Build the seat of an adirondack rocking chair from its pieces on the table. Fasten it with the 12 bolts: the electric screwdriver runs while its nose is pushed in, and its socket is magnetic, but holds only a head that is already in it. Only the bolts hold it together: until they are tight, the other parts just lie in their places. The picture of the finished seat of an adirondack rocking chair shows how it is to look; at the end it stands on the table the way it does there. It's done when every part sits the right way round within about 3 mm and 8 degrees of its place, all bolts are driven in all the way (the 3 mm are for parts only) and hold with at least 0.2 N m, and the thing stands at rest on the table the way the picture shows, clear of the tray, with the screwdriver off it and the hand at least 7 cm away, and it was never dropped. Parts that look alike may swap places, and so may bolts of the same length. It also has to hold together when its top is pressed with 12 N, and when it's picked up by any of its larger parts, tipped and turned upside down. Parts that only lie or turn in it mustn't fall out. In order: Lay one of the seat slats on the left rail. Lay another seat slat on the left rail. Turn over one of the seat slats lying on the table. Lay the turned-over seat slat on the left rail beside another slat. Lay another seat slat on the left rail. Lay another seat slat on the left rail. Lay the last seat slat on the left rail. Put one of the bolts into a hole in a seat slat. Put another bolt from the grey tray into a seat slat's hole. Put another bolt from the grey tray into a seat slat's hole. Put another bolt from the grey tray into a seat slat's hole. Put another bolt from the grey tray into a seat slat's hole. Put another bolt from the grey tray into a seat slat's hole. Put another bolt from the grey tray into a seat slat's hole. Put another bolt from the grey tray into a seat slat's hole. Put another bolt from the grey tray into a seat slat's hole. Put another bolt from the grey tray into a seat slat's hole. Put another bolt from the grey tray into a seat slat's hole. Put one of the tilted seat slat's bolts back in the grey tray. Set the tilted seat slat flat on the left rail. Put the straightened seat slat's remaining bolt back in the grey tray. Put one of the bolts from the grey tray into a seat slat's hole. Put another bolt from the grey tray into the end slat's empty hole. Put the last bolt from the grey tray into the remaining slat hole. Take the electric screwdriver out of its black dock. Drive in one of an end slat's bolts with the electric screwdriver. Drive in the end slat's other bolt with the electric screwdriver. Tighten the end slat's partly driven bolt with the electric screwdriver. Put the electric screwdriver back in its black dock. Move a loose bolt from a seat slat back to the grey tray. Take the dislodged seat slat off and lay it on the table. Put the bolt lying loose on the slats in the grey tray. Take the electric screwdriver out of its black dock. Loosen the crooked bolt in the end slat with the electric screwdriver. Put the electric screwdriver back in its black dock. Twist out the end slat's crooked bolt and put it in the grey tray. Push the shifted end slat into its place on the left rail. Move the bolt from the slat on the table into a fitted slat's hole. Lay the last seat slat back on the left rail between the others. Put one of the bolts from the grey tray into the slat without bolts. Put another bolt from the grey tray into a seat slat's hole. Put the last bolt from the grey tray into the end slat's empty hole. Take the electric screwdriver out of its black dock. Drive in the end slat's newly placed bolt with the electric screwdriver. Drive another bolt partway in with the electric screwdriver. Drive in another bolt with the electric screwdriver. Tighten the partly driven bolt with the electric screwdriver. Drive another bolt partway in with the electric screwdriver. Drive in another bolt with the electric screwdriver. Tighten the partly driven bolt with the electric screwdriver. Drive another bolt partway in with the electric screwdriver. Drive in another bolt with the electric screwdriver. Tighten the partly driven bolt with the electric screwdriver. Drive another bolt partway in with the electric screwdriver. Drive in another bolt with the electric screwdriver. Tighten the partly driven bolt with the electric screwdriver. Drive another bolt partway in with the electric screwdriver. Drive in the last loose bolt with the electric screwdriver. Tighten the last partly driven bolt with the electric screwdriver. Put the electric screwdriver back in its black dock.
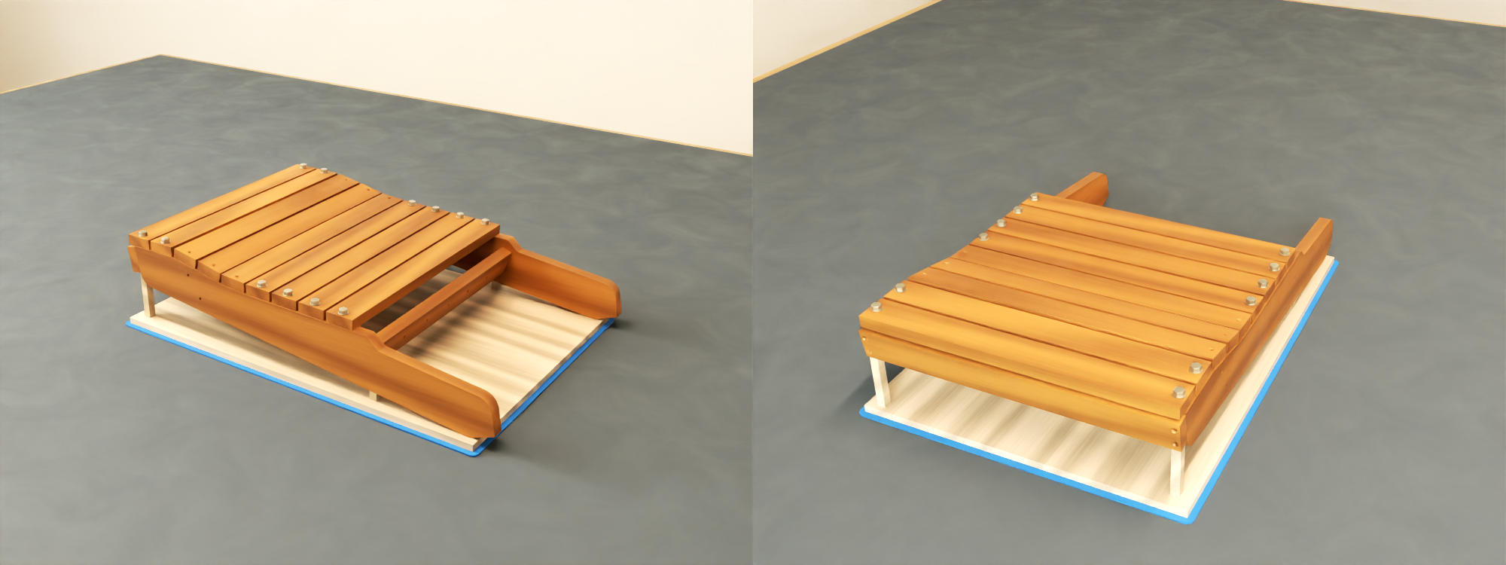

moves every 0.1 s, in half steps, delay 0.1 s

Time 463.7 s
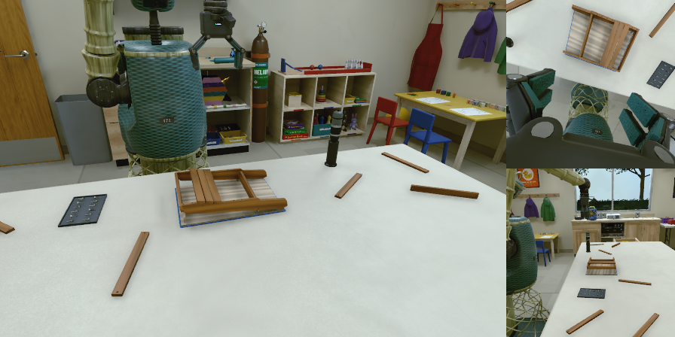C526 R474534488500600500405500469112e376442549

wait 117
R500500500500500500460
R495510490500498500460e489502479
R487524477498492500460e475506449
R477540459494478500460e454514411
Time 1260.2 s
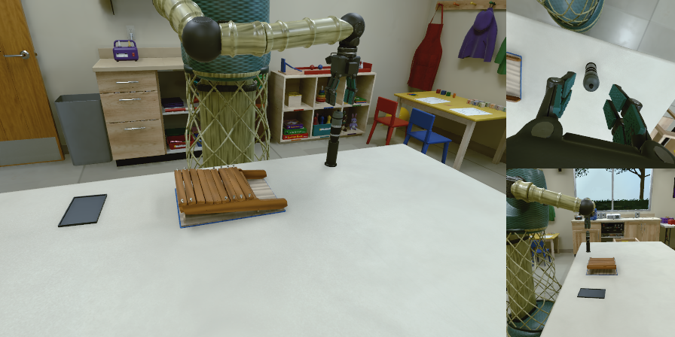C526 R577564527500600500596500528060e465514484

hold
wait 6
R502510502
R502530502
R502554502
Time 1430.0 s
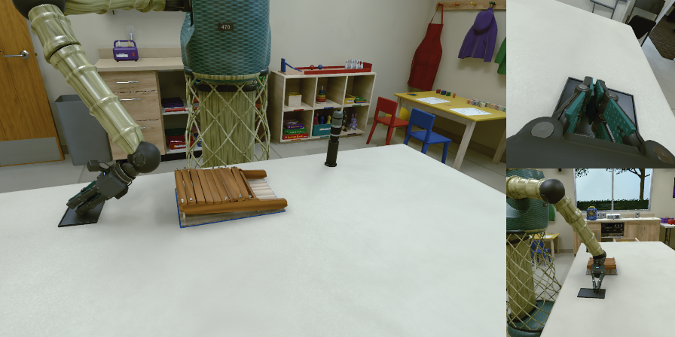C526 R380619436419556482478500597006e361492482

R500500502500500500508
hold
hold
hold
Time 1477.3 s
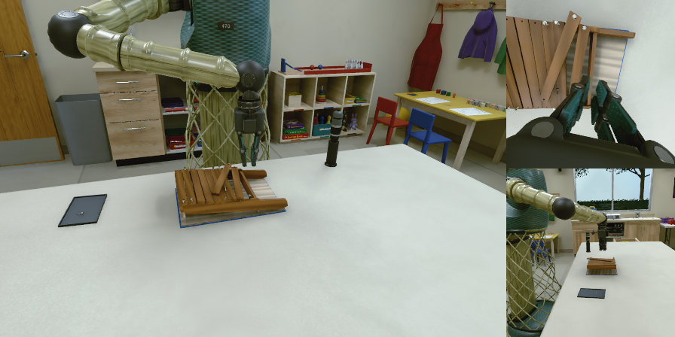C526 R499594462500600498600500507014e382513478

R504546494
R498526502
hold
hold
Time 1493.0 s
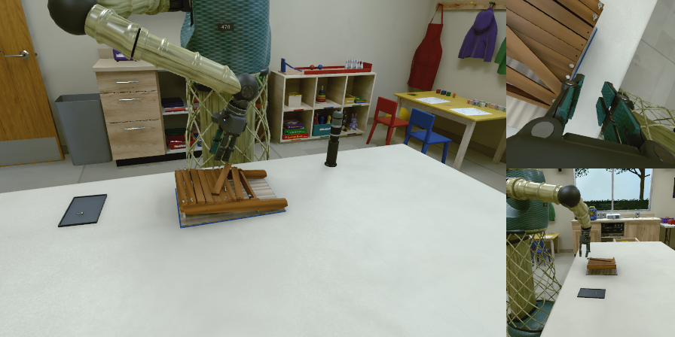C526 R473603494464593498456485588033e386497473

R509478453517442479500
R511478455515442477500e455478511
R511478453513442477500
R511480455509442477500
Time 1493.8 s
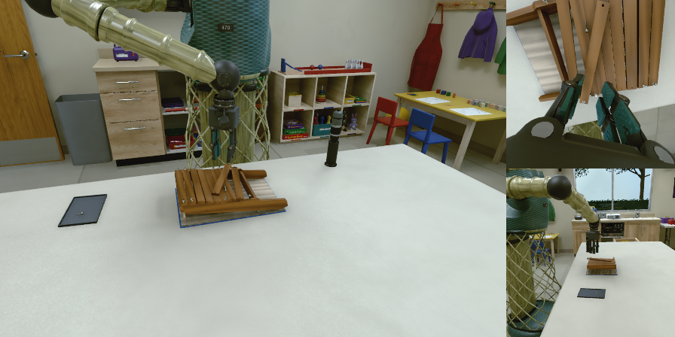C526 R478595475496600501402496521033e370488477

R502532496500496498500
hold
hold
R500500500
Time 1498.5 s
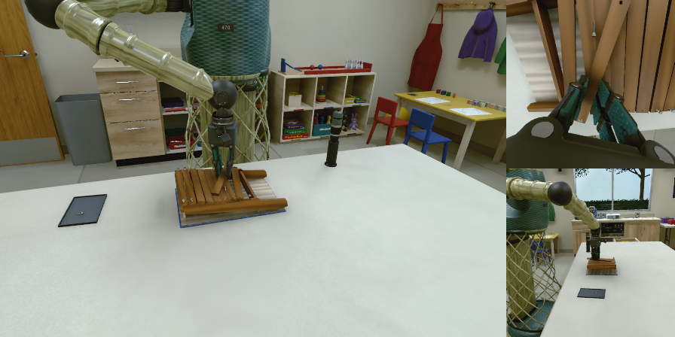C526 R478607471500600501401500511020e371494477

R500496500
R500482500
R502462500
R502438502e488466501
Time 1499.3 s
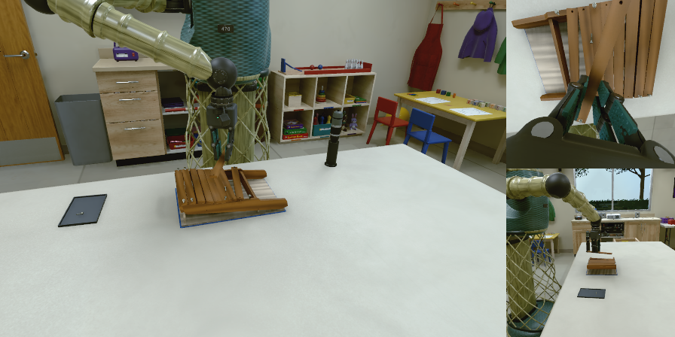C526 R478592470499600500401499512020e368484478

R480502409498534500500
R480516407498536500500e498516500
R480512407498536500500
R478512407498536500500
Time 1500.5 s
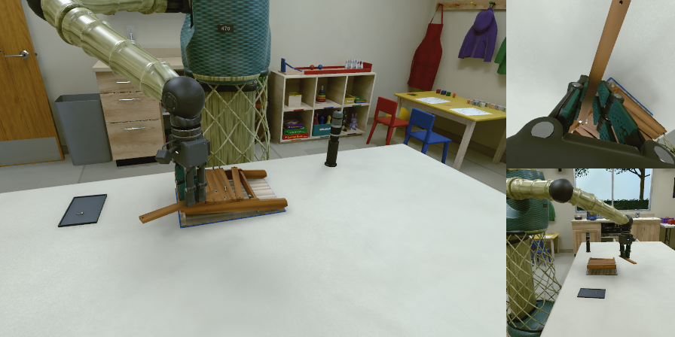C526 R464596411500600501438500578020e374492476

R491580452496534500500
R494584474496524500500
R497574488498512500500
R500556498498504500500
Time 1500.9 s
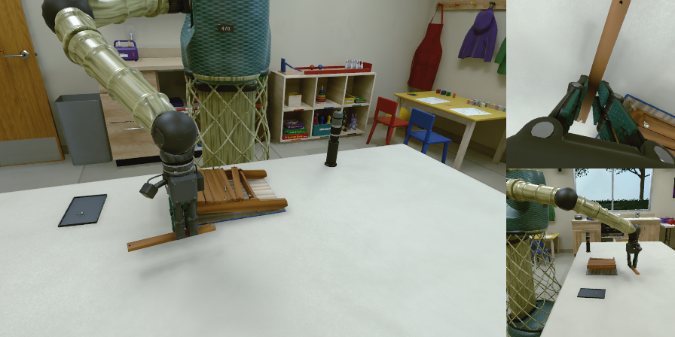C526 R462609400500600500457500590020e383502475

R500540504
R500520504
R500506502
hold
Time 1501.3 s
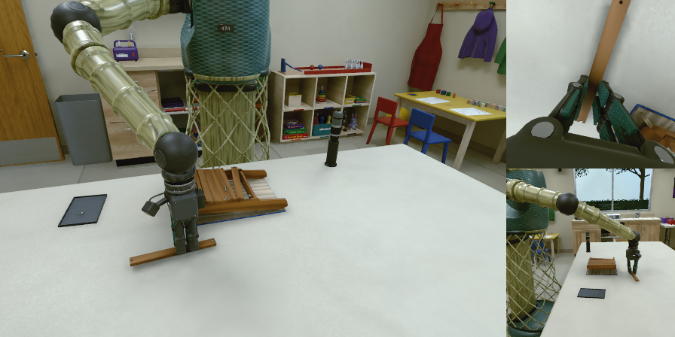C526 R461620400500600500459500591020e385507475

hold
hold
hold
hold
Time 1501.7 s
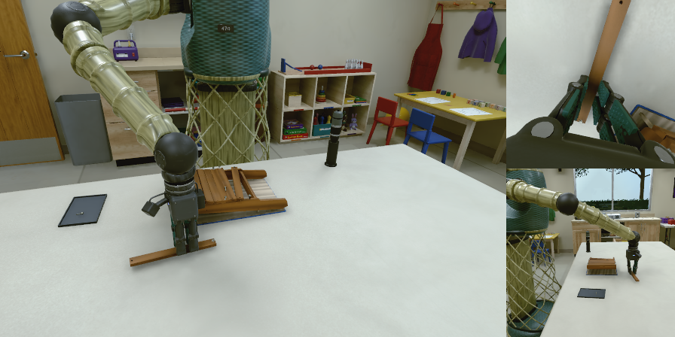C526 R461620400500600500459500591020e385507475

hold
hold
hold
hold
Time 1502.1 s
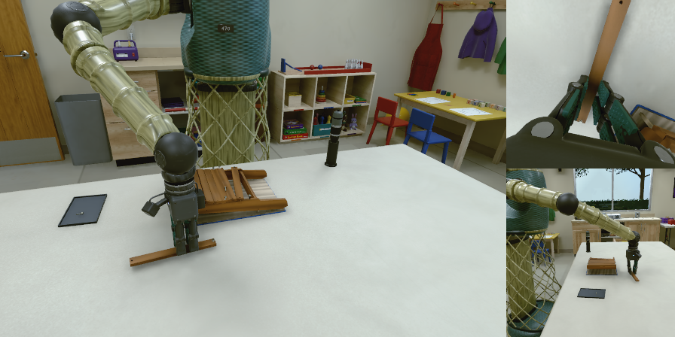C526 R461620400500600500459500591020e385507475

hold
hold
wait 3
R500502500
R502504500
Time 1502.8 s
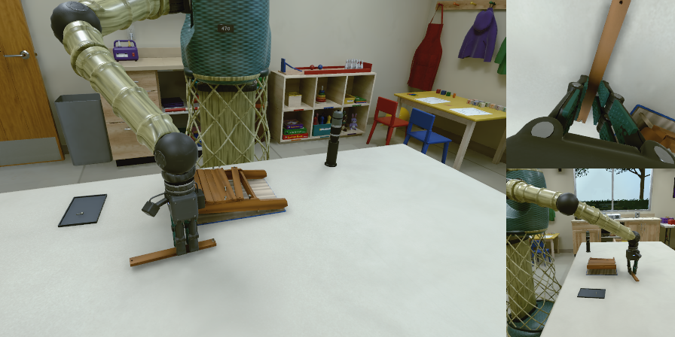C526 R461620400500600500459500591020e385507475

R502506502
hold
R500504500
R500504500
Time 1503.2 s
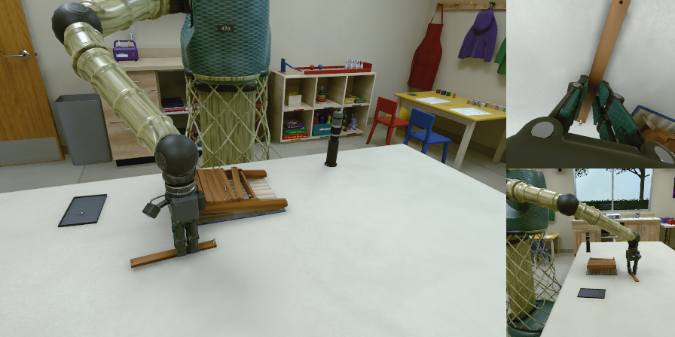C526 R462621400500600500459500591020e386508475

R500506500
R502506500
R500500500
hold
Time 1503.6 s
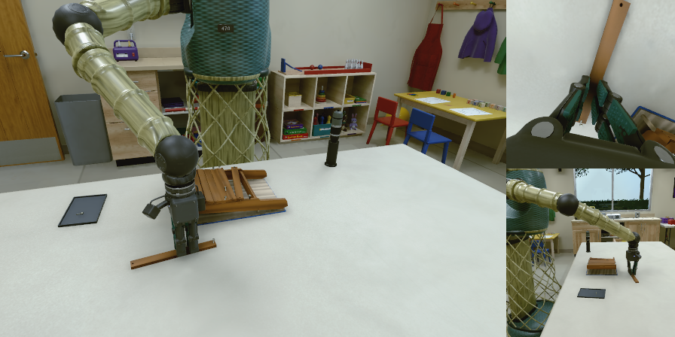C526 R462622400500600500459500591015e386508475

hold
R502500500500500500505
hold
R500500500500500500497
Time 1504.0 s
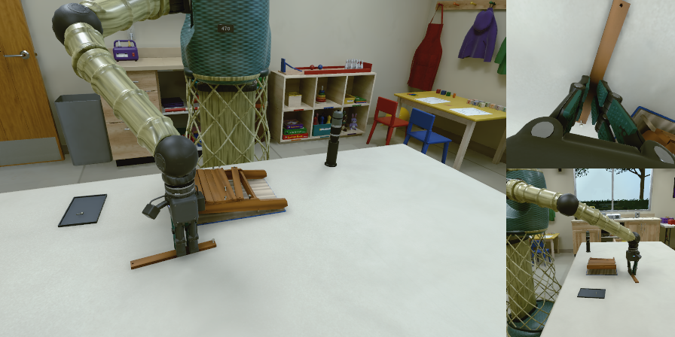C526 R462622400500600500459500591020e386508475

hold
R500500500500500500517
hold
hold
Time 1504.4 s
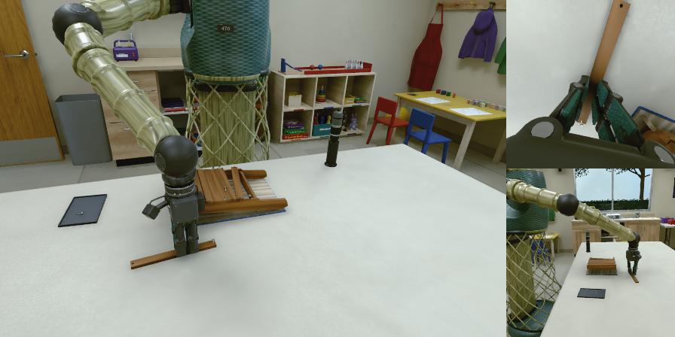C526 R461622400500600500459500591018e386508475

hold
hold
hold
hold
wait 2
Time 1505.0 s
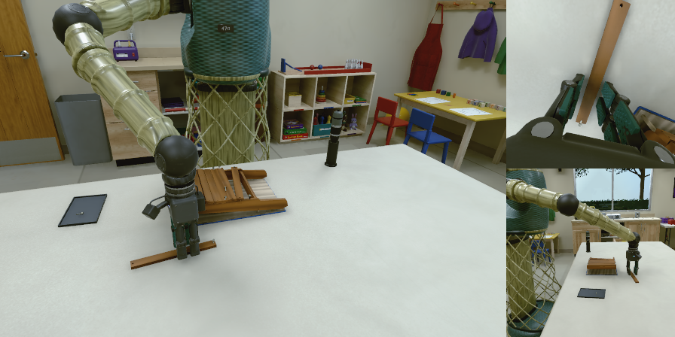C526 R461622400500600500459500591034e386508475

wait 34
R500498502
R500484502
R502466502
R502444504496490500500
R504430508492476498500
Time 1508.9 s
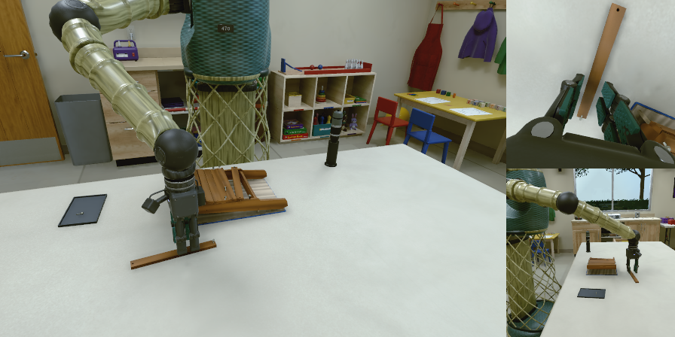C526 R462617400500600499459501591034e385506475

R507420518488460499500
R514420533484448501478
R521434551480442503500
R530450564480440505500
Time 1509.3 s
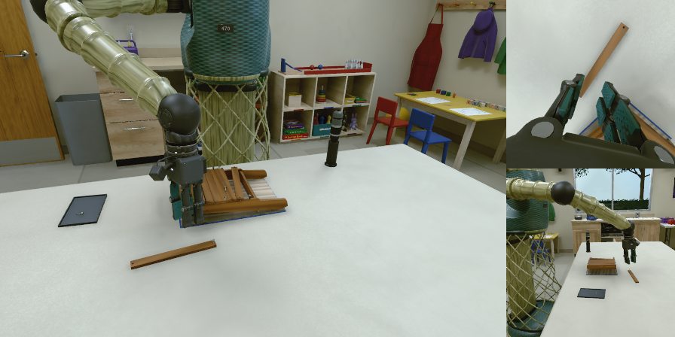C526 R464600405502599488432510572029e376494476

R533472574480442507500e472468508
R535486578481442509500
R535494582481442511500
R537492582481444513500
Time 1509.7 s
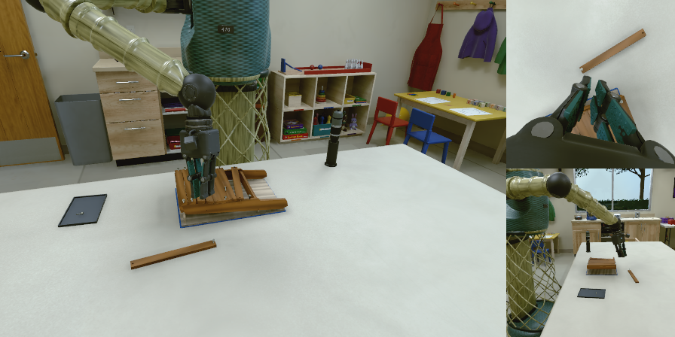C526 R470595419504597476409514539012e370485477

R537494584479444515500e510478497
R537496584479444517500
R533510576481452515500
R528522562485462513500e529506490
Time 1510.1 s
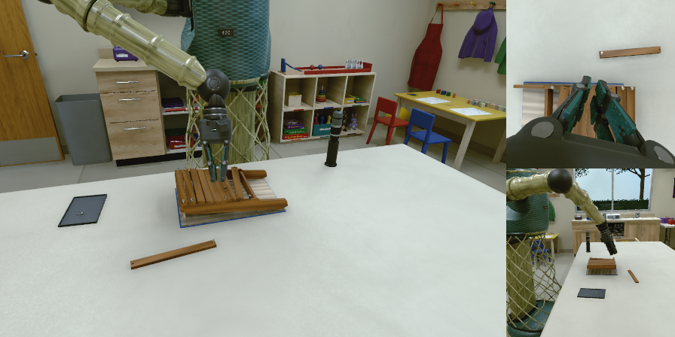C526 R478594437506592463400506496012e372480477

R519536541493478508500
R509536517
R502524504
R500508502500500500500
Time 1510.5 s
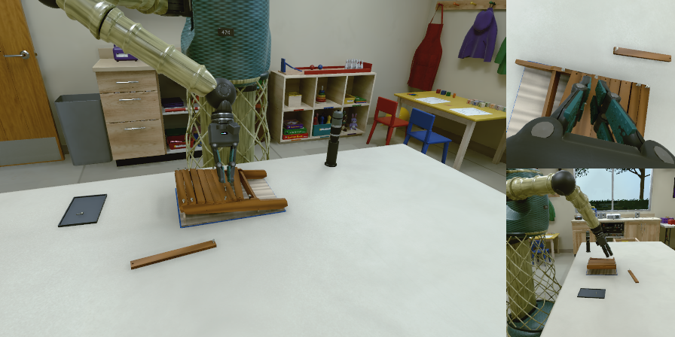C526 R482601446508590457402498478012e377482475

hold
hold
hold
R500500500
hold
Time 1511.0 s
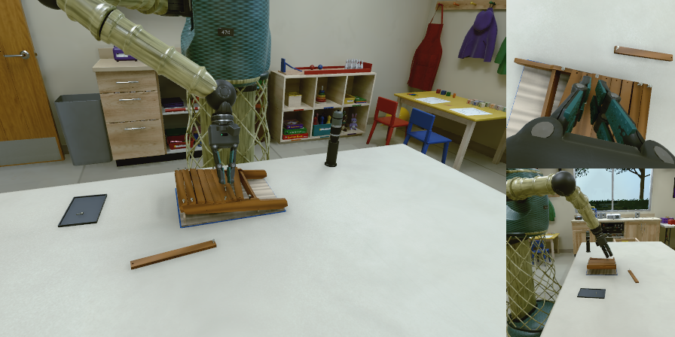C526 R482601446508590457402498478012e377483475

hold
hold
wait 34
R500502502492502497500
R498504504482504493500
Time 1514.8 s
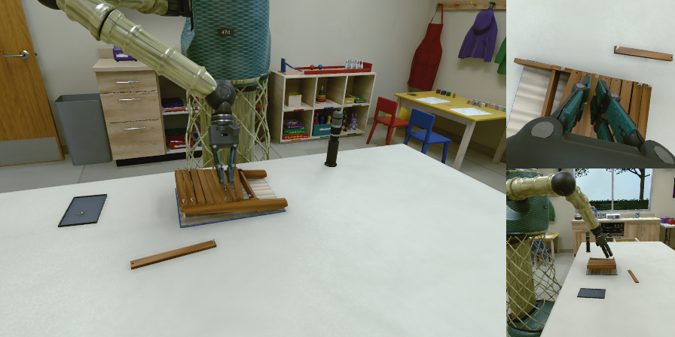C526 R482601446508590457402498478012e377483475

R496506506475504492500
R496506506472502494500
R498506508470502494500
R498508508470500494500e492550506
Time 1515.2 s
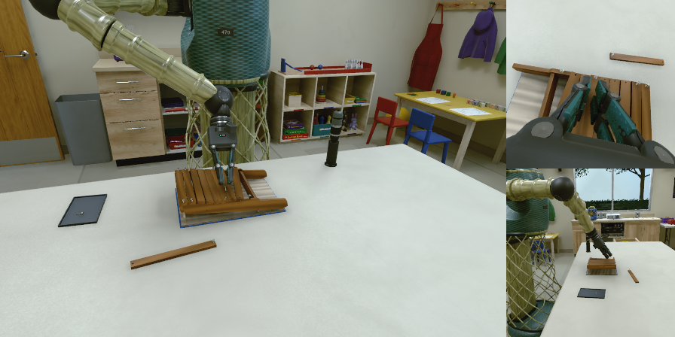C526 R482602448512579440402500480012e375489476

R498508508472500494500
R498508508474500494500
R498508506482500497500
R500508502
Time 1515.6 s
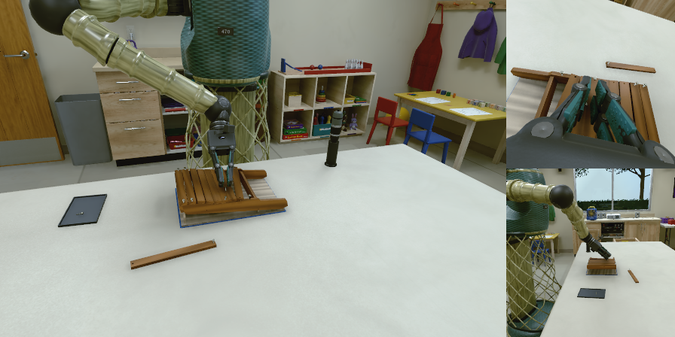C526 R481603449515567427402500481012e374498477

R500504500498500500500
R500504500
hold
hold
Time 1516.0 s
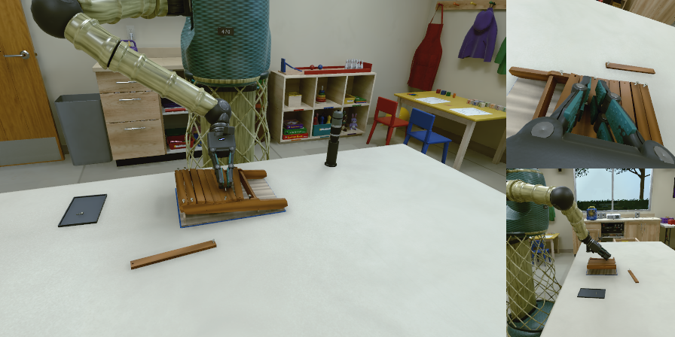C526 R481605449515564425402500481012e374500477

hold
hold
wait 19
R502500502500500500488
hold
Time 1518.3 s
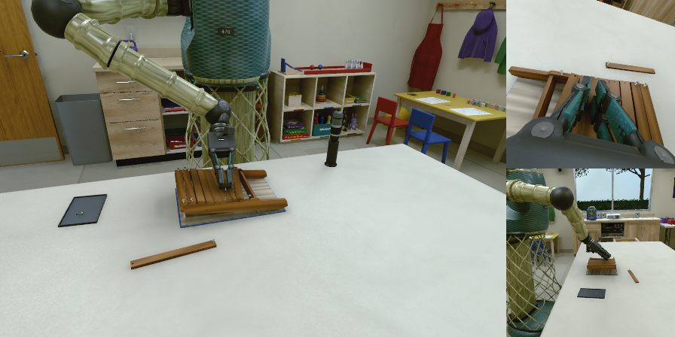C526 R481605449515565425402500481011e374500477

hold
R500500500
hold
hold
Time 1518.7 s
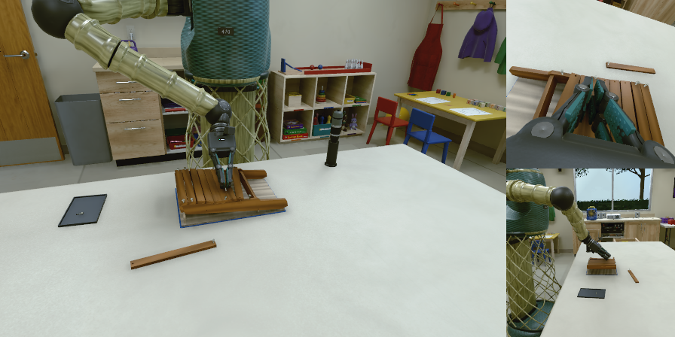C526 R481605449515565425402500481006e375500477

hold
hold
hold
hold
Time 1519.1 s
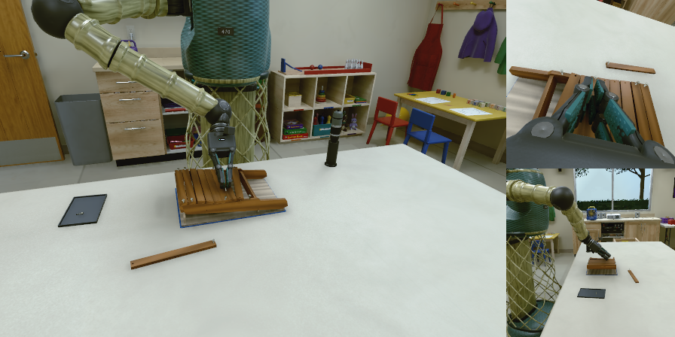C526 R481605449515565425402500481006e375500477

hold
R500494500
R500488500
R500484500
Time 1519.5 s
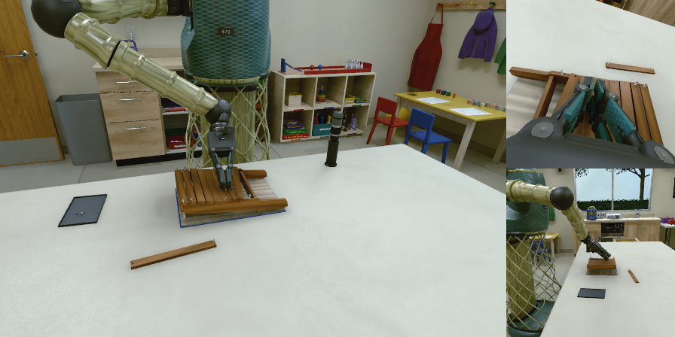C526 R481604449515565425402500481006e374500477

R502484500
R502488500
hold
hold
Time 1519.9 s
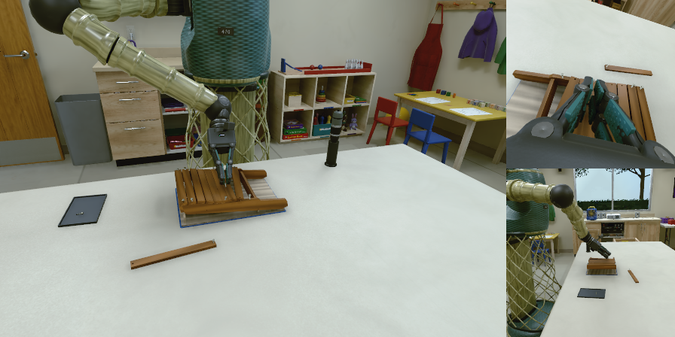C526 R481601449515565425402500481006e374497477

hold
hold
hold
hold
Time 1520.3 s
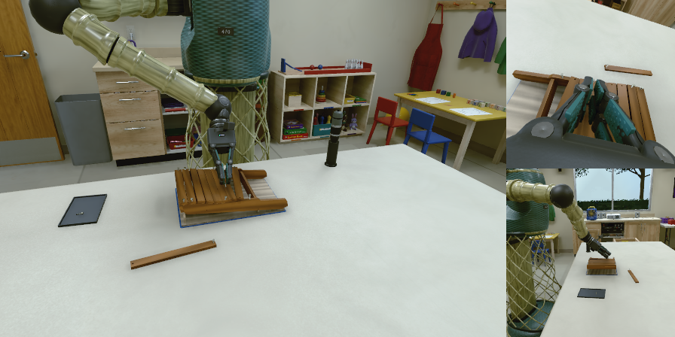C526 R481601449515565425402500481006e374497477

hold
hold
hold
hold
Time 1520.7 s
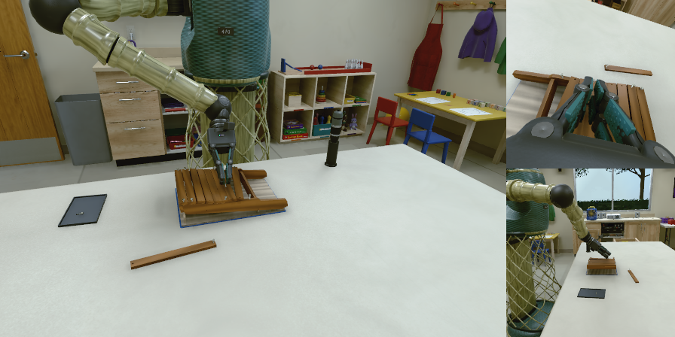C526 R481601449515565425402500481006e374497476

hold
hold
hold
hold
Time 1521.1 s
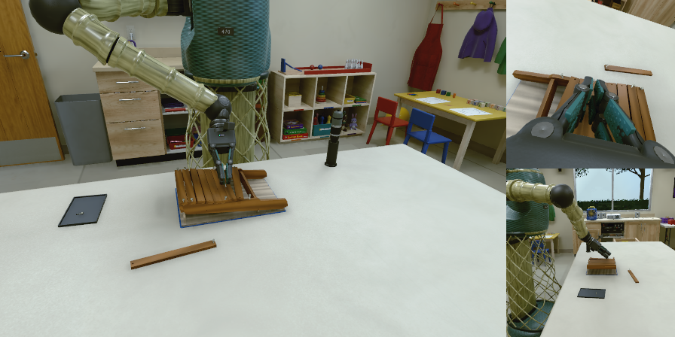C526 R481601449515565425402500481006e374497476

hold
hold
hold
hold
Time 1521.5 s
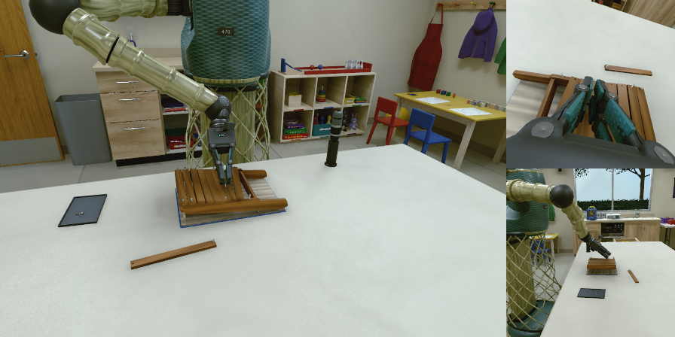C526 R481601449515565425402500481006e374497476

hold
hold
hold
hold
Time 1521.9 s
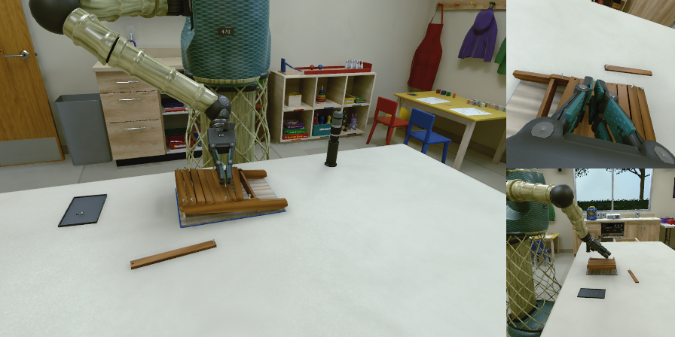C526 R481601449515565425402500481006e374497476

hold
hold
hold
hold
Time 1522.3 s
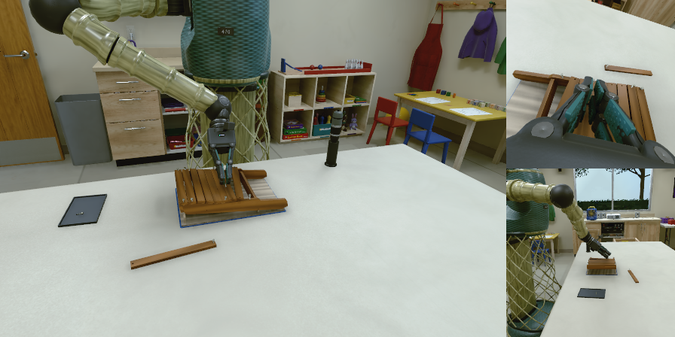C526 R481601449515565425402500481006e374497476

hold
hold
hold
hold
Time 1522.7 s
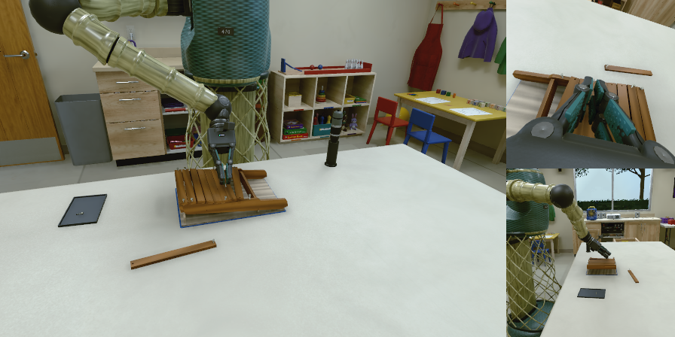C526 R481601449515565425402500481006e374497476

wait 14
R500490500e494500502
R500472500
R492452500500502500500
R474438500502506500500
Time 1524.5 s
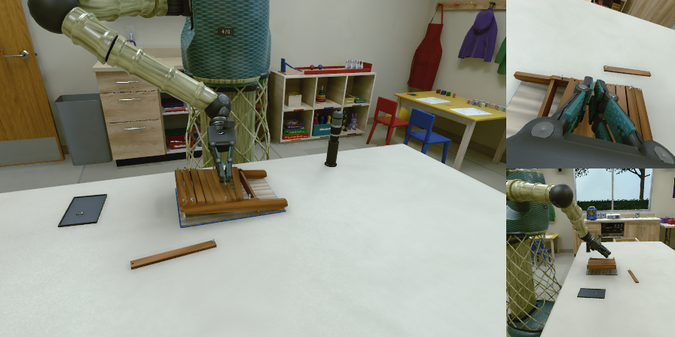C526 R481599449515565425402500481006e373496477

R450446497506514500500e449462517
R428474496510524497500
R416502497512532497500
R416514497512536497500e453508521
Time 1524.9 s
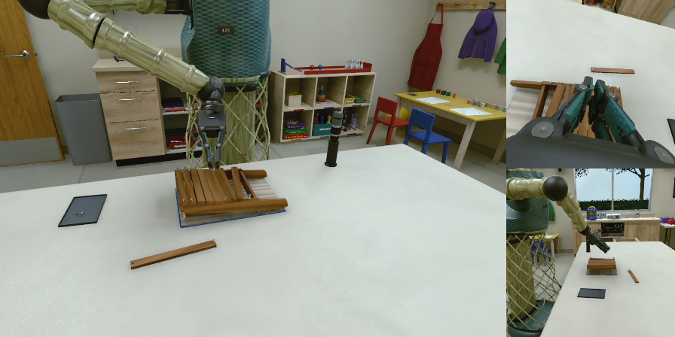C526 R471589449508568427400502491006e364489480

R420516497512538499500
R418516497510538499500e461514520
R418514497508538500500
R416520497508540500500
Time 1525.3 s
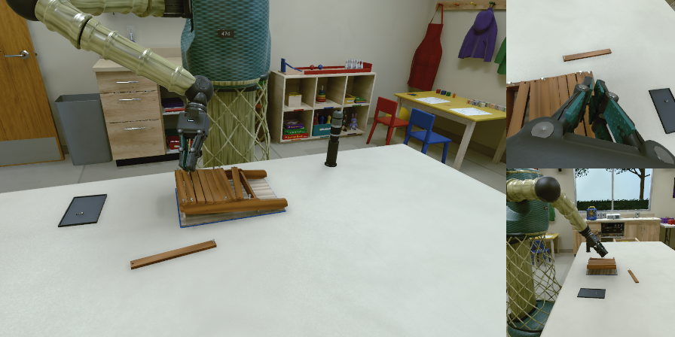C526 R453592448490573433402503518006e354490485

R418518495506540502500e467514522
R420518497506538502500
R418518499504538502500
R418518499502540502500e471516520
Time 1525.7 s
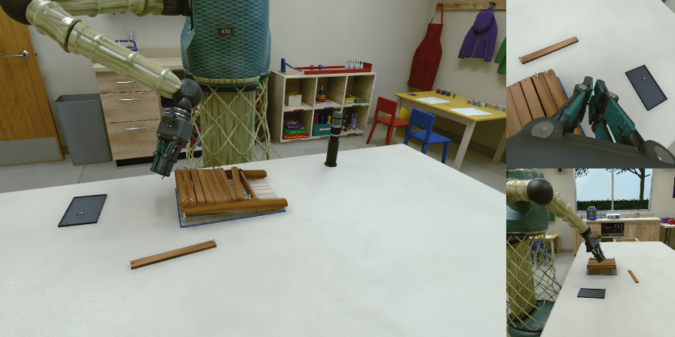C526 R437595447474577441409502542006e346493489

R418512497500540504500
R418512497500538506500
R418514497500538506500e475512520
R420516499498538506500
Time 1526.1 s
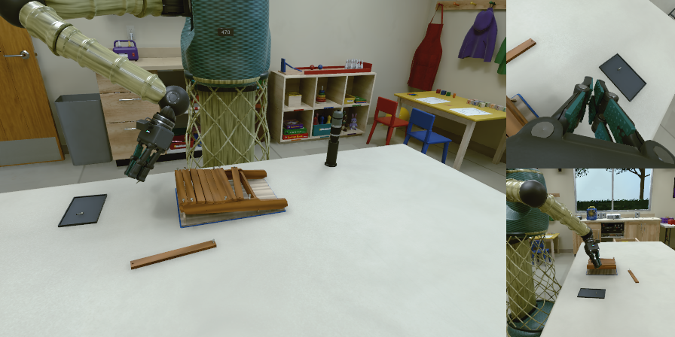C526 R417599447456577453427500569006e340495494

R418516499496538506500
R420516499497538508500e481516515
R420516499497538508500
R420514499495538510500
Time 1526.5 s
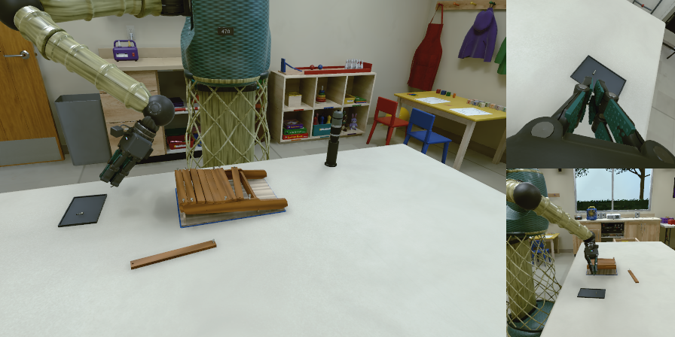C526 R399603447441574467450498586006e335498498

R424518497493534510500
R426534499495530510500e491524513
R440544500497522508500
R466546500
